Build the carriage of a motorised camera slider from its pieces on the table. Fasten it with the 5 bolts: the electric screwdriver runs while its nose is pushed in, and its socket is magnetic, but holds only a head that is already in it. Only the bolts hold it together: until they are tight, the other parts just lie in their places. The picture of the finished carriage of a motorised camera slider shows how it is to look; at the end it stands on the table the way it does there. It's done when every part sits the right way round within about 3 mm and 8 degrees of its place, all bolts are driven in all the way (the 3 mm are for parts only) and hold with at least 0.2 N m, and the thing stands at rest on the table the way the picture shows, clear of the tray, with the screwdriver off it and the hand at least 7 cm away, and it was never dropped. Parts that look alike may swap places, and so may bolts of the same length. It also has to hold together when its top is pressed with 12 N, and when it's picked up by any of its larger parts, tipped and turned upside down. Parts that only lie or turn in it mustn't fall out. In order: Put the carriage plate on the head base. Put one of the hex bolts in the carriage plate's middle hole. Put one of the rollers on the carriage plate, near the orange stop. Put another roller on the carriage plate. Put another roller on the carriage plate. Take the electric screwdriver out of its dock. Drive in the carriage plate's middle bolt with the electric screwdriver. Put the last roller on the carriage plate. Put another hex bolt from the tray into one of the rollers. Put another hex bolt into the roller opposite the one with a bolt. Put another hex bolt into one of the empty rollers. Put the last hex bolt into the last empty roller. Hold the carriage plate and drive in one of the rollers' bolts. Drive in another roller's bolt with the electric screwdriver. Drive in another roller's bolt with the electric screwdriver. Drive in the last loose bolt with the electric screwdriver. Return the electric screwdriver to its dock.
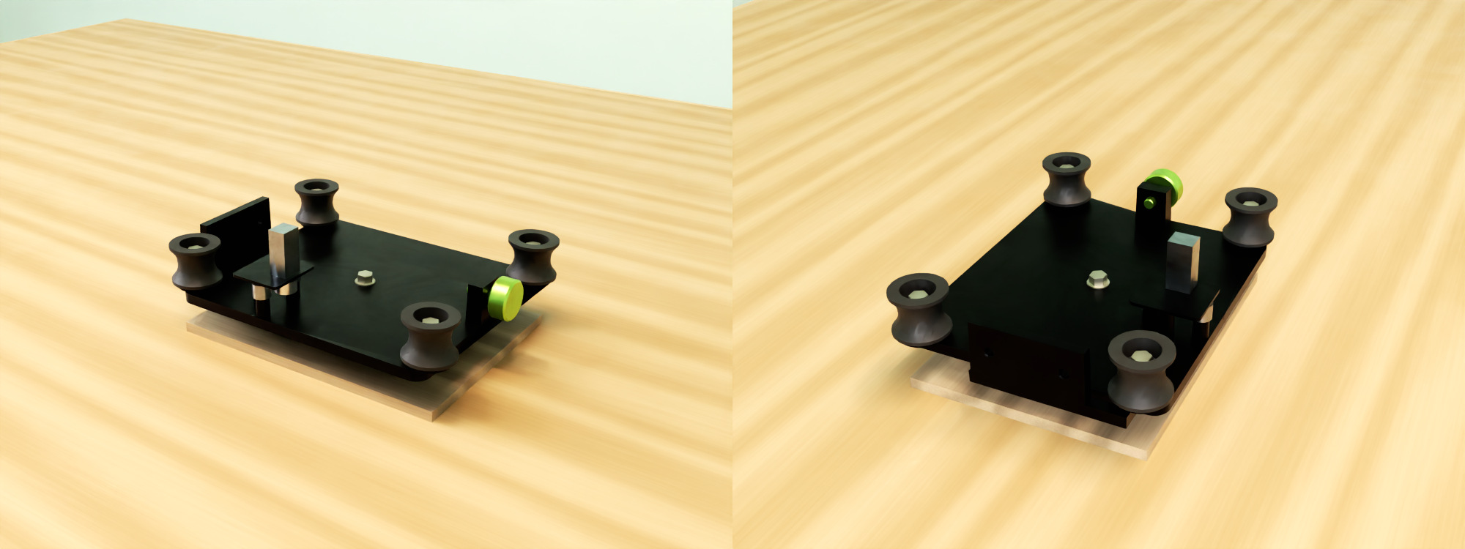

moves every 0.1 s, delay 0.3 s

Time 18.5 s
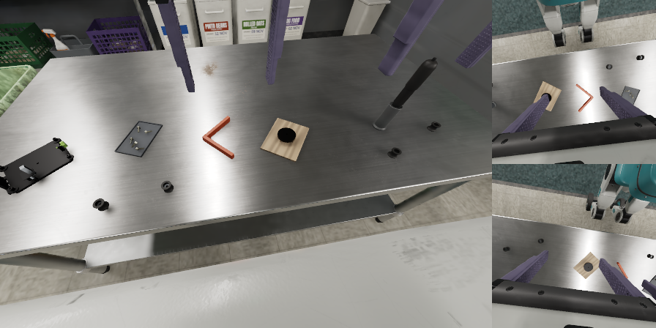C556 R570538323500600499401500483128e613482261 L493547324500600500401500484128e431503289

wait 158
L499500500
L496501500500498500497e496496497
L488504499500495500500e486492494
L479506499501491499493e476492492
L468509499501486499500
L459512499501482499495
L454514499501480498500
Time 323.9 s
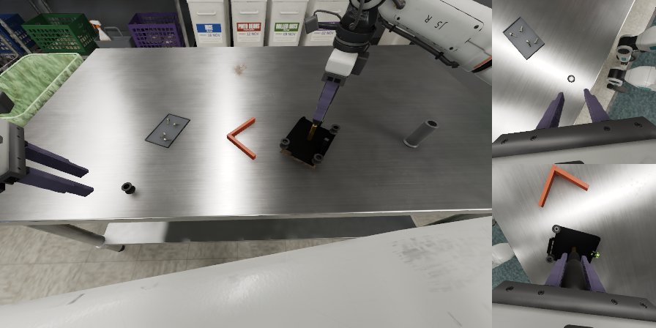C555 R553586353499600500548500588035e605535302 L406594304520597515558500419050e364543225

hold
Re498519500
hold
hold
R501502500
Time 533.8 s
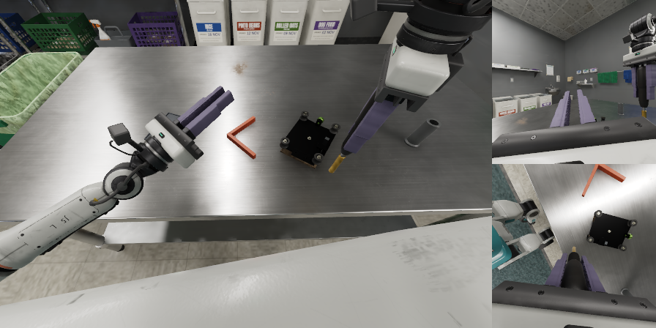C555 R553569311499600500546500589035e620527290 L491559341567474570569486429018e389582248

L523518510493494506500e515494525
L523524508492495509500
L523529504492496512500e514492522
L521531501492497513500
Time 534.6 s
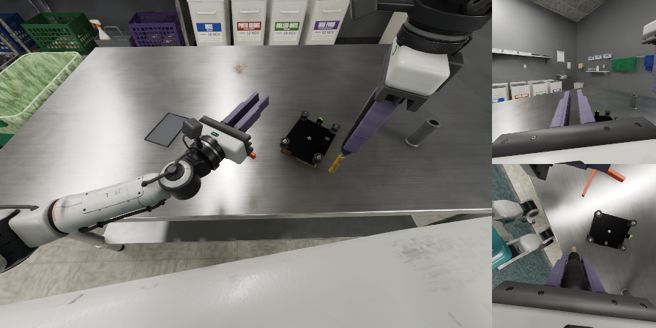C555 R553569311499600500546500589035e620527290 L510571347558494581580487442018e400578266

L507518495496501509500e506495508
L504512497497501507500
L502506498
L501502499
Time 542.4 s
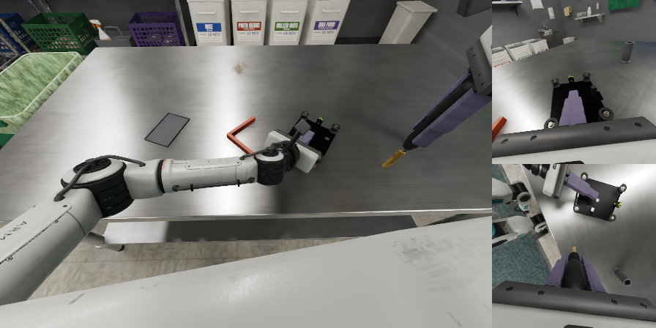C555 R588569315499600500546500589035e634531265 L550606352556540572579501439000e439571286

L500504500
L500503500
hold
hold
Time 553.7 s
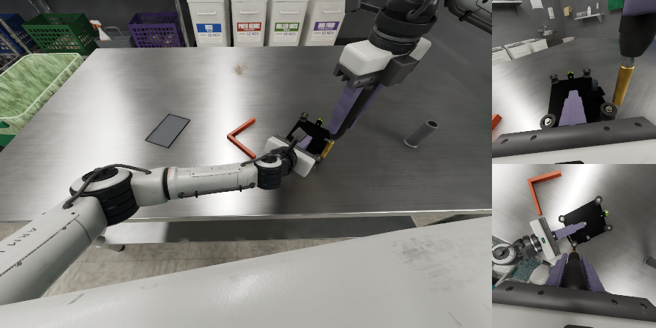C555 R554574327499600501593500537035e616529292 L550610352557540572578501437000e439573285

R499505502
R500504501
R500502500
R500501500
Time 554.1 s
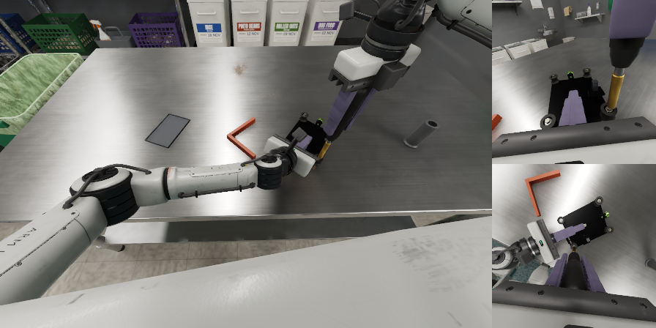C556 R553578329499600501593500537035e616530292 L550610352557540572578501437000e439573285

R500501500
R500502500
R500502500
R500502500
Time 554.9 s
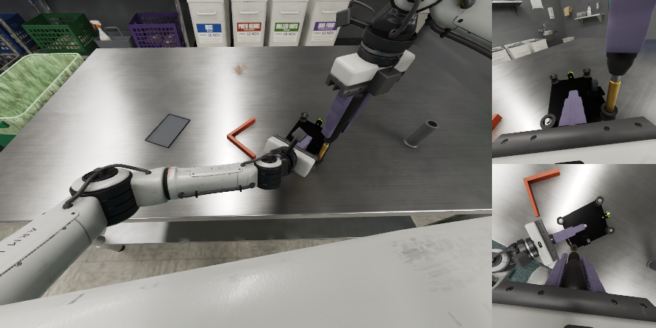C555 R553580329499600501593500537035e616531292 L550610352557540572578501437000e439573285

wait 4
R500501501
R500500501
hold
R500500500500500500500
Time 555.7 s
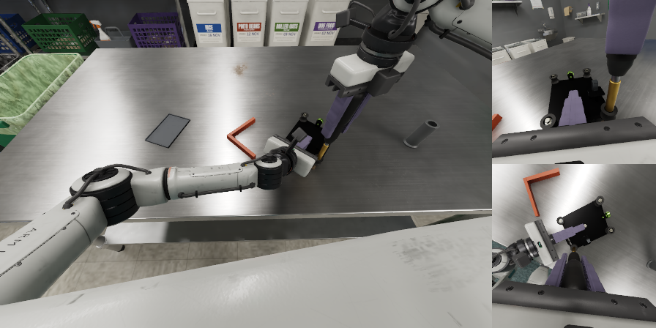C555 R553580329499600501593500537035e616531292 L550610352557540572578501437000e439573285

hold
hold
hold
hold
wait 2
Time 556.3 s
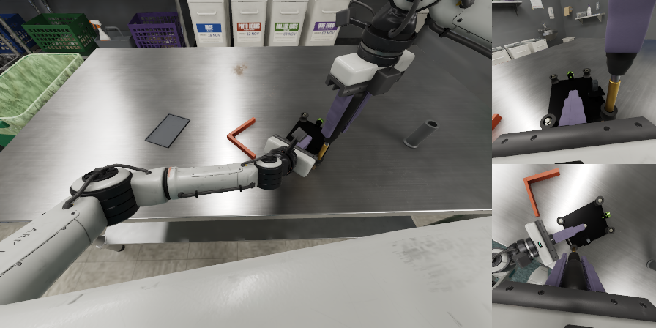C555 R553580329499600501593500537035e616531293 L550610352557540572578501437000e439573285

R500501501
R500501502
R501501502
R502501501
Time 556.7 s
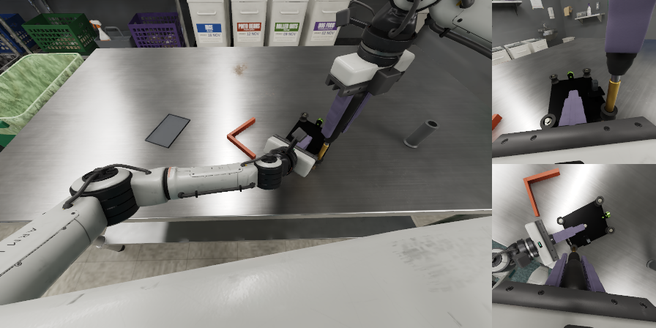C555 R553580329499600501593500537035e616531293 L550610352557540572578501437000e439573285

R502500500
R502500499
R501500498
R500500498
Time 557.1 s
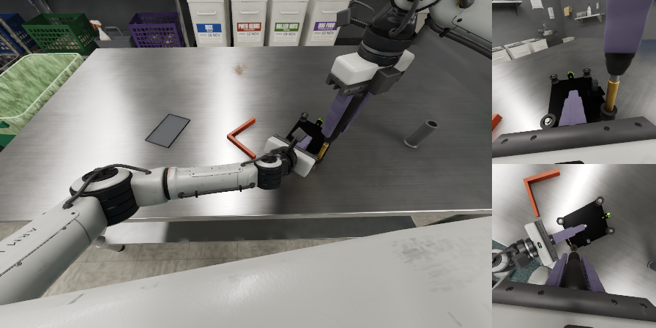C555 R553580330498600501593501537035e616532292 L550610352557540572578501437000e439573285

R499500498
R498500500
hold
R499500502
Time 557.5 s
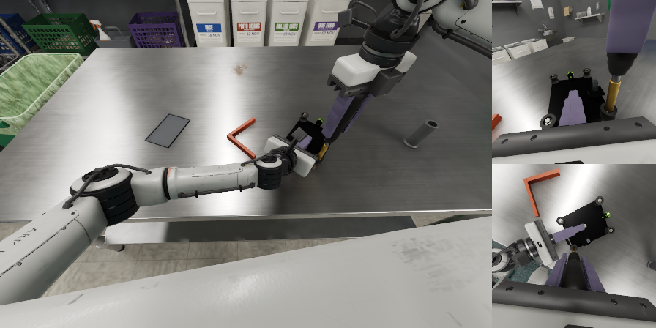C555 R553580329499600502593500536035e616531292 L550610352557540572578501437000e439573285

R500500502
R501500502
hold
R501500500
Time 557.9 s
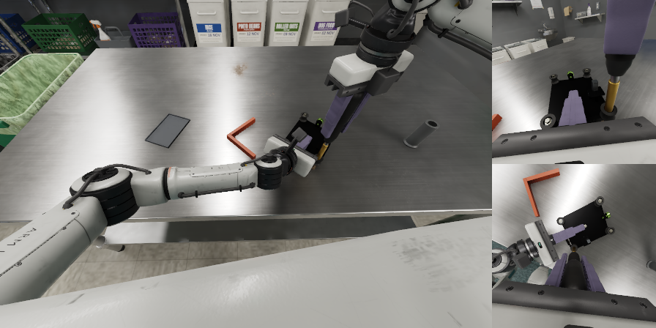C555 R553580329500600501593500537035e615531293 L550610352557540572578501437000e439573285

R501500499
hold
hold
hold
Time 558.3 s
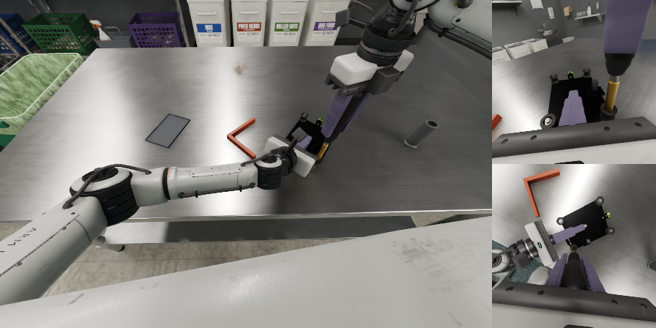C555 R553580330499600501593501537035e615531293 L550610352557540572578501437000e439573285

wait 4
R500501500
R500504500
R501507500
R501506500
hold
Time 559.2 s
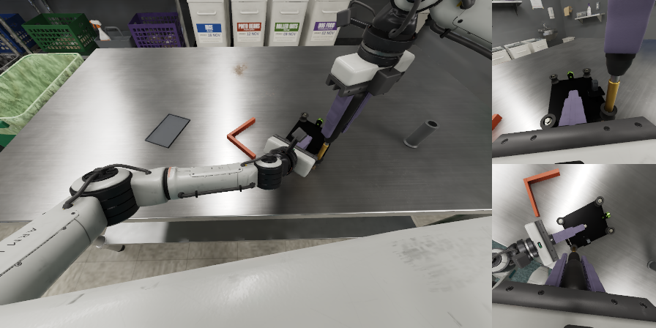C555 R553580329499600501593501537035e616532292 L550610352557540572578501437000e439573285

R501505500
hold
R501505500
hold
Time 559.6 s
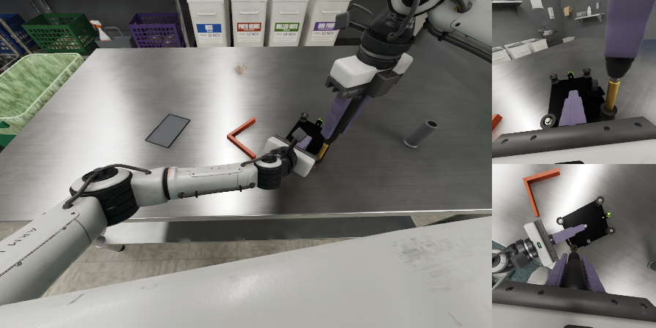C555 R553581329499600501593501537035e616532292 L550610352557540572578501437000e439573285

R501505500
R501506500
hold
hold
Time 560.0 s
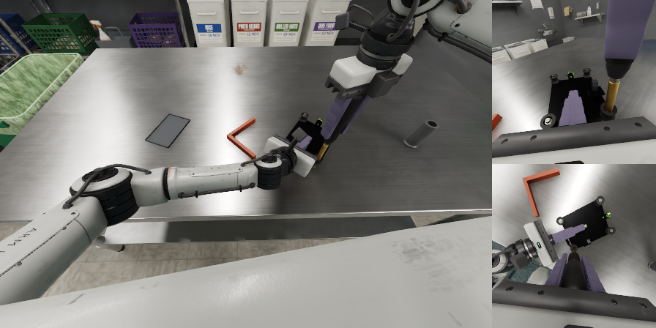C555 R553581329499600501593501537035e616532292 L550610352557540572578501437000e439573285

hold
R501505500
R501506500
hold
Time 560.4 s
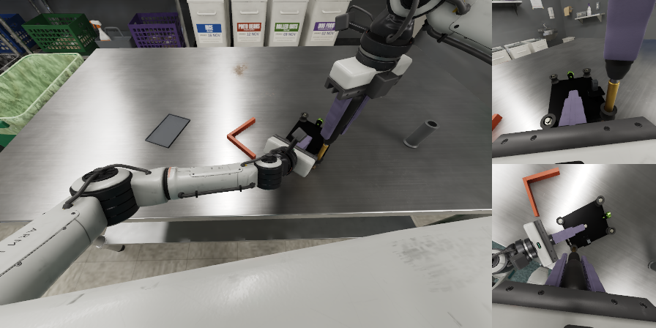C555 R553581329499600501593500537035e616532292 L550610352557540572578501437000e439573285

hold
hold
hold
R501506500
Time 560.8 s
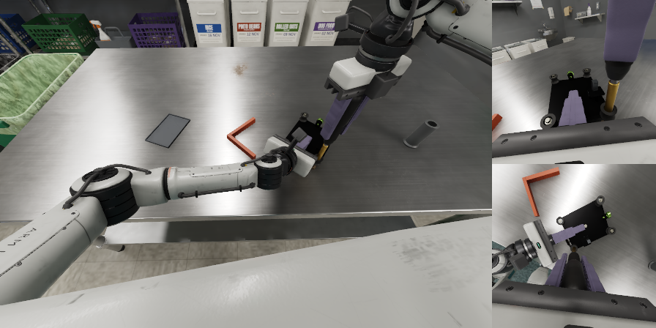C555 R553582329499600501593500537035e616532292 L550610352557540572578501437000e439573285

hold
hold
hold
R501506500
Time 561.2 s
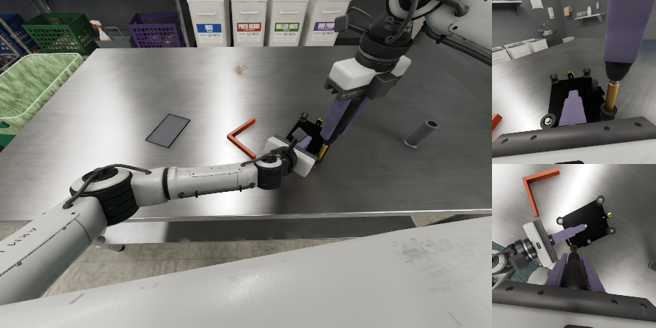C555 R553582329499600501593500537035e616532292 L550610352557540572578501437000e439573285

hold
hold
hold
R501506500
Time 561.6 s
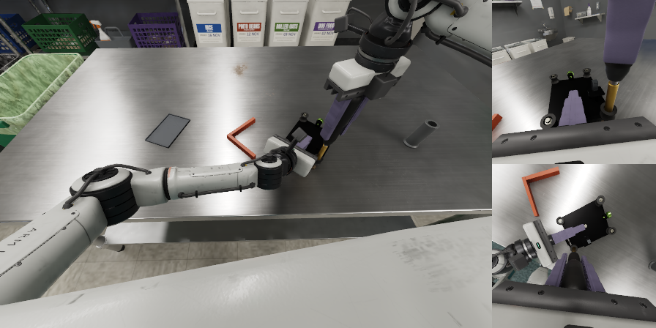C555 R553582329499600501593500537035e616532292 L550610352557540572578501437000e439573285

hold
hold
R501506500
hold
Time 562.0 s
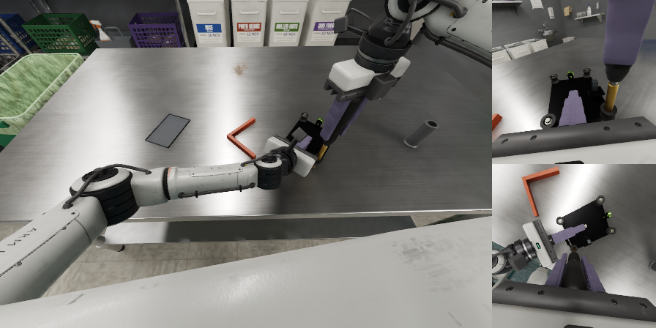C555 R553582329499600501593500537035e616532292 L550610352557540572578501437000e439573285

hold
hold
hold
hold
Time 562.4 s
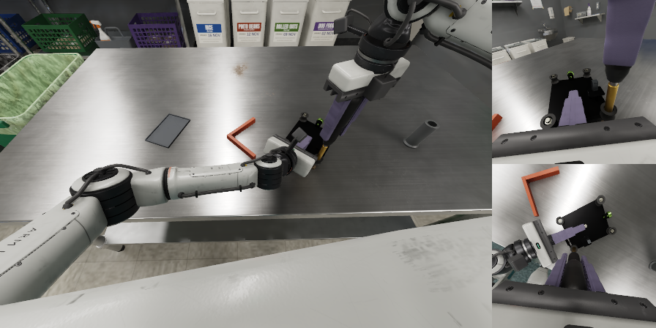C555 R553583330499600501593500537035e616533292 L550610352557540572578501437000e439573285

Re492535505
hold
hold
hold
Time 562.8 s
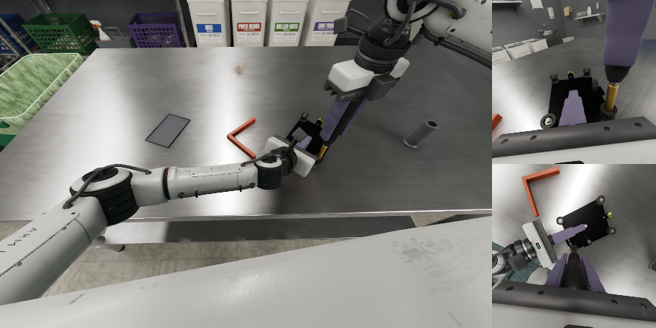C555 R553583330499600501593500537035e616533292 L550610352557540572578501437000e439573285

R501505500
R501500500
R501494500e500492501
R501487500e501486501
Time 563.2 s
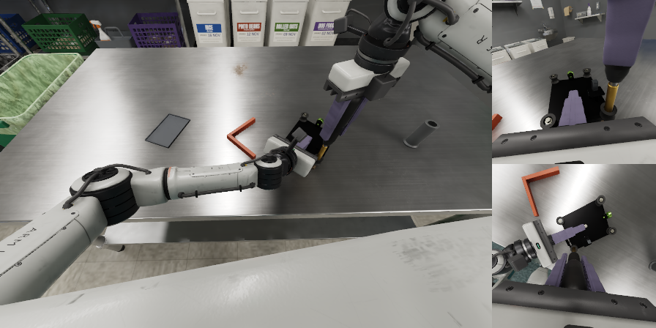C555 R553583330499600501593500537035e614541294 L550610352557540572578501437000e439573285

R501480500e500483502
R501479500
R499485500e499487501
R499490500
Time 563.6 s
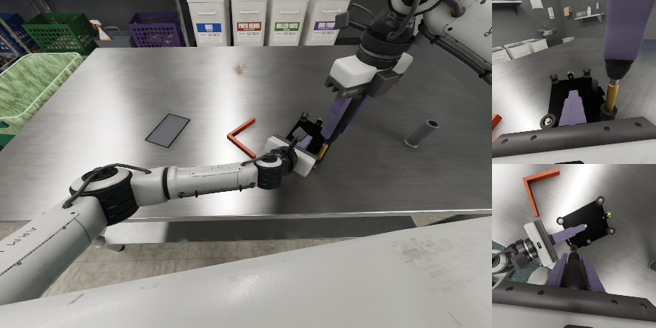C555 R553581330499600501592501538035e615539295 L550611352556540573579501439000e440575284

R500493500e501491499
R500496500 Le500502501
R500496501e501493499
Le500502502
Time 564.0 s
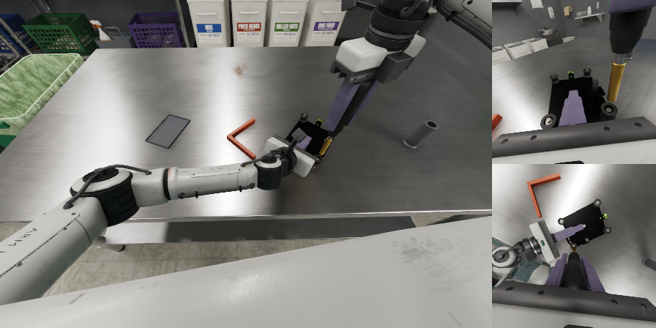C556 R553574329499600501593500537035e614533294 L550611352557540572578501437000e440573285

R500498500e501495499
hold
hold
hold
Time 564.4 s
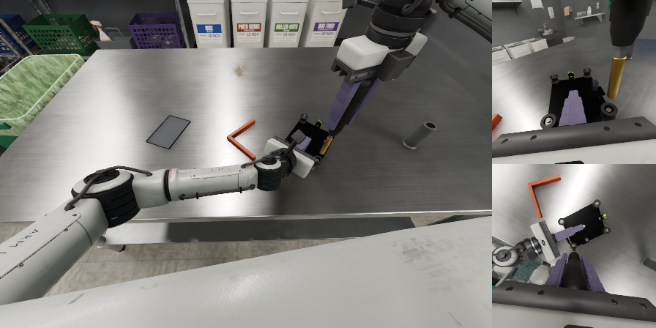C556 R553574329499600501593500537035e614533294 L550612352557540572578501437000e440574285

hold
hold
hold
hold
hold
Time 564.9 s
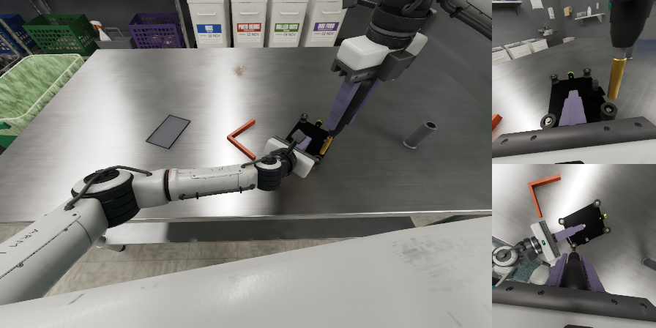C555 R553574329499600501593500537035e614531294 L550612352557540572578501437000e440574285

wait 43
R500498500
R500495500e500493499
R500489501e500487499
R503484503500499500500e500484499
R507482509500497500500e500483498
R514484517500494500500e501484497
R521489527500491500500
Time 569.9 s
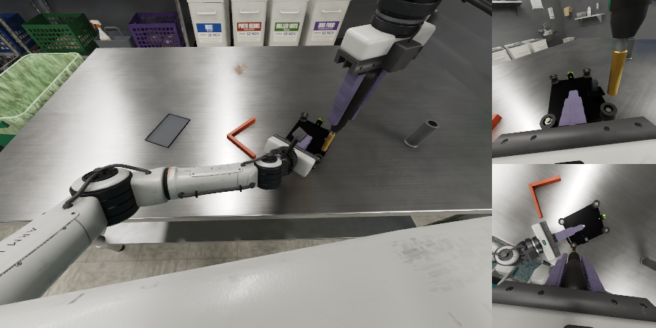C556 R553569330499600501593500537035e614527294 L550610352557540572578501437000e439573285

R527494535500489500500e500489499
R530499538500487500500
R530500538501487499500
R527505534501488499500
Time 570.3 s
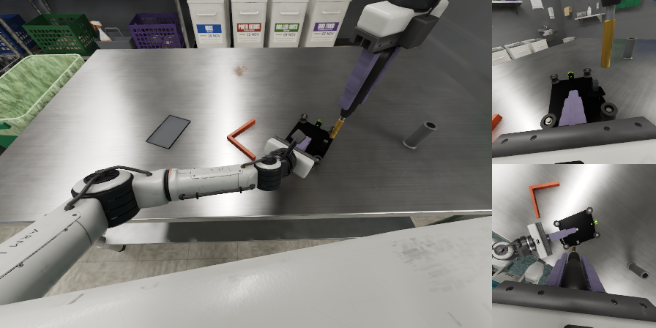C555 R561565338499600500589501546035e614523293 L550612352557540572578501437000e440574285

R523509528501490499500
R516516519501493499500
R508521512501496500500
R503520505
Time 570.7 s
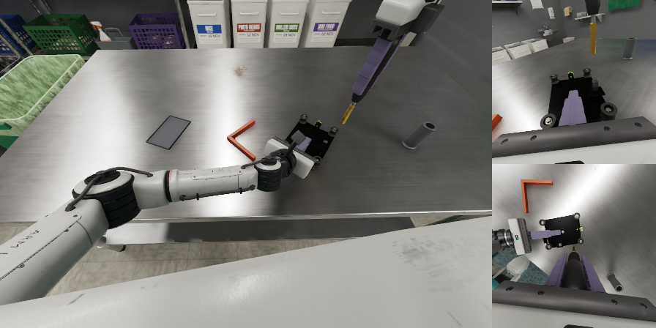C555 R573567354499600500579501562035e613522295 L550612352557540572578501437000e440574284

R501515502e502502498
R500508500
R500502500
hold
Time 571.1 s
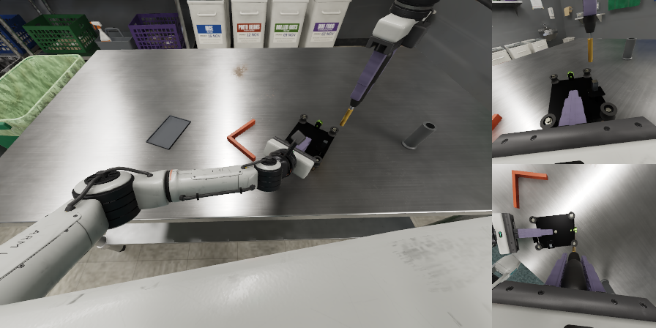C556 R577576358499600501575500566035e612525295 L550612352557540572578501437000e440574284

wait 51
R499500500
R498501501
R496503503
R495505505
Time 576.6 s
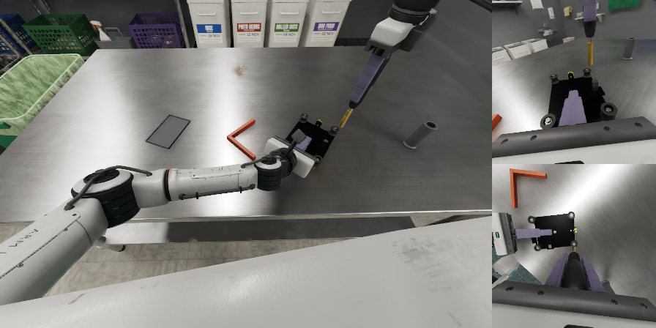C555 R577576358499600501575500566035e613524295 L550611352557540572578501437000e440574285

R496507504
R497506503
R499505502
R500503501
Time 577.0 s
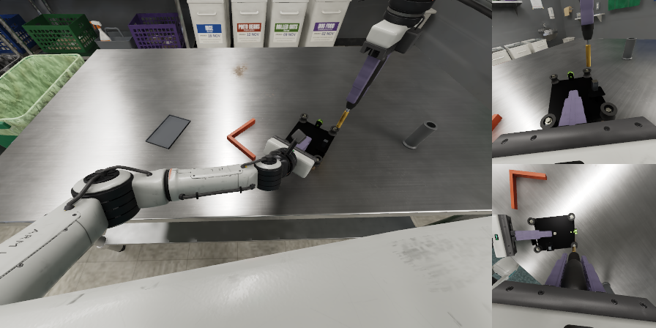C555 R575578360499600501575500566035e611525296 L550611352557540572578501437000e439574285

R501502500
hold
R500503499
R500504500
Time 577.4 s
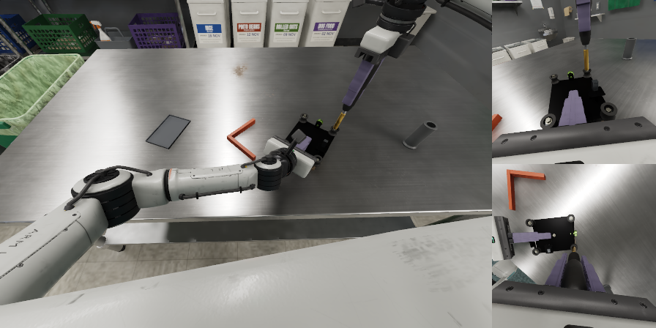C555 R574580360499600501575500566035e611526296 L550611352557540572578501437000e440574285

R500505500
R500505500
R499505499
hold
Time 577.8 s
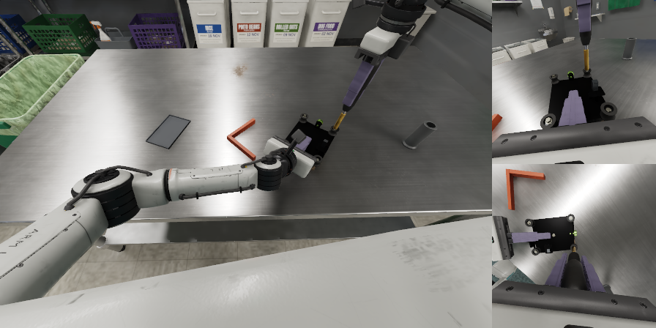C555 R575581360499600502575499566035e611526296 L550612352557540572578501437000e440574285

hold
hold
R501502500
hold
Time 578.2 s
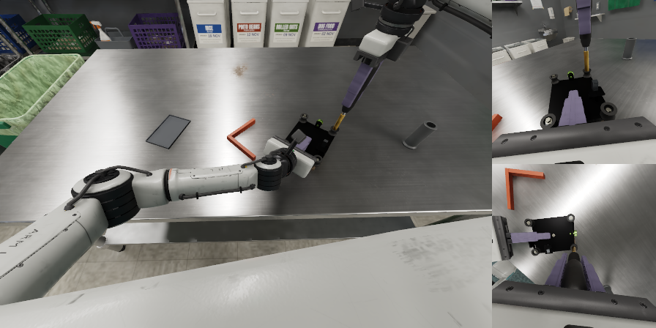C555 R574581360499600501575500566035e611526296 L550611352557540572578501437000e440574285

hold
hold
R500501500
R501500500
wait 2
R500500500
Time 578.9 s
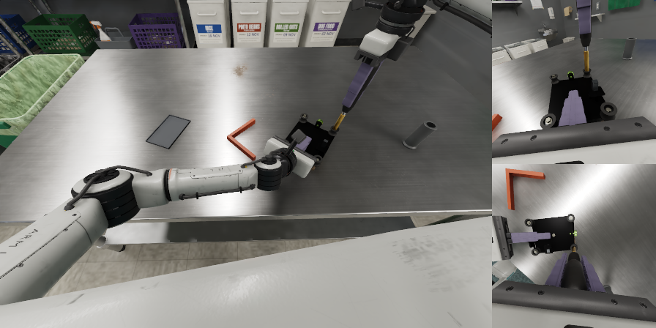C555 R575581360499600501575500566035e611526296 L550611352557540572578501437000e440574285

hold
hold
hold
hold
hold
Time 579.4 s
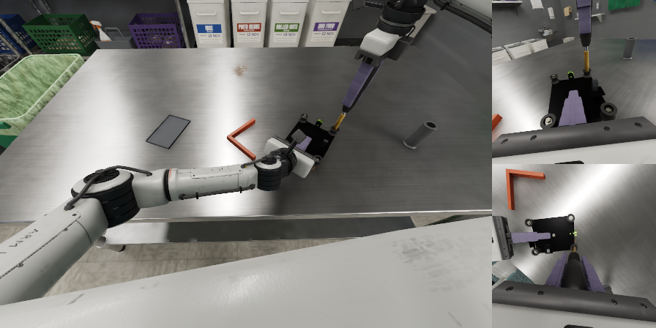C555 R575581360499600501575500566035e612526296 L550611352557540572578501437000e440574285

R500503500
R500505500
R501506500
R501506500
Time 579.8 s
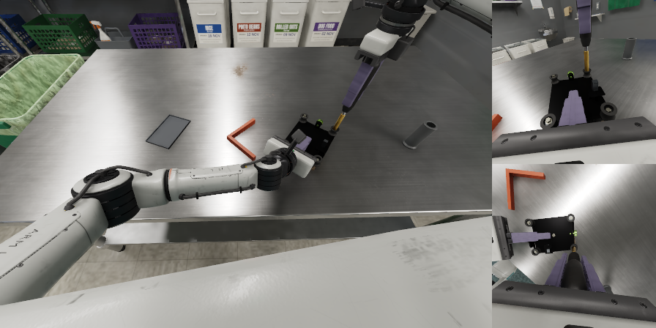C555 R575581360499600501575500566035e612526296 L550611352557540572578501437000e440574285

R501506500
hold
R500506500
hold
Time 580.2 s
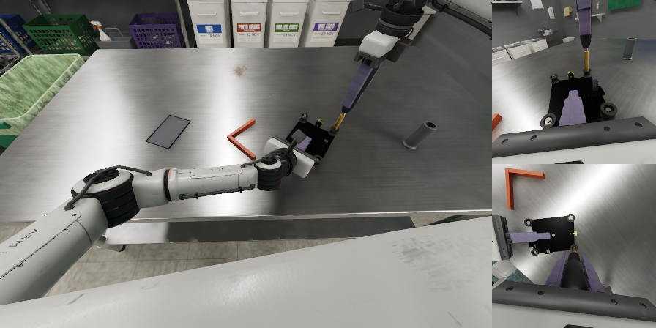C555 R575582360499600501575500566035e612527296 L550612352557540572578501437000e440574285

R501506500
R501507500
hold
hold
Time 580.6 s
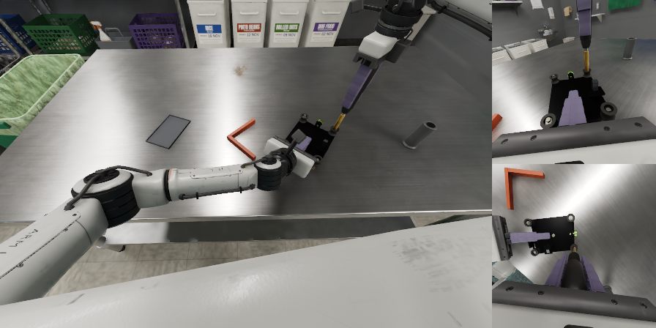C555 R575582360499600501575500566035e612527296 L550612352557540572578501437000e440574285

hold
hold
R500507500
hold
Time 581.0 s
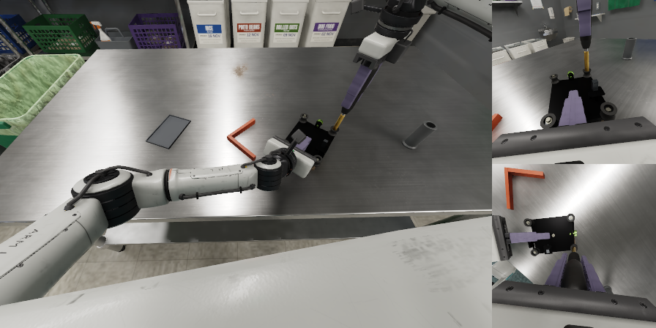C555 R575583361499600501575500566035e612527296 L550612352557540572578501437000e440574285

hold
hold
hold
R501507500
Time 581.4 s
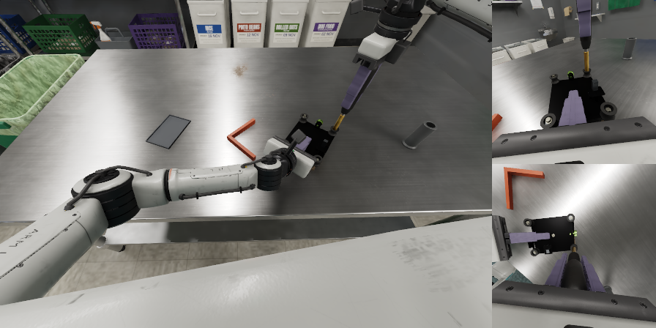C555 R575583361499600501575500566035e612527296 L550612352557540572578501437000e440574285

hold
hold
hold
hold
